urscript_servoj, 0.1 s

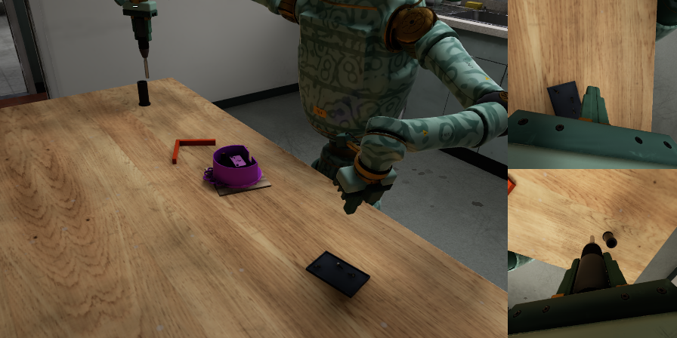R joints 130 67 -122 62 -115 113 -80, 490 -589 285, 0 0 -100, 57 -82 0, 37. L joints 46 67 -38 92 127 -112 128, 444 409 122, -8 -31 -95, -97 25 0, 0. Torso joints 297. Base. Camera 1039 873 649, -50 -70 -52, -82 57 2
servoj([2.2605, 1.1695, -2.1314, 1.0784, -2.0139, 1.9731, -1.4009]) # right
rq_move(169) # right
servoj([0.7955, 1.1775, -0.6568, 1.6029, 2.2198, -1.9510, 2.2313]) # left
rq_move(255) # left
set_torso([0.297])
set_base([0.000, 0.000, 0.0000])

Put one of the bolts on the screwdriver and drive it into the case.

servoj([2.2641, 1.1696, -2.1319, 1.0793, -2.0156, 1.9768, -1.4014]) # right
rq_move(192) # right
servoj([0.8719, 1.0870, -0.6841, 1.4589, 2.0312, -1.9964, 2.1827]) # left
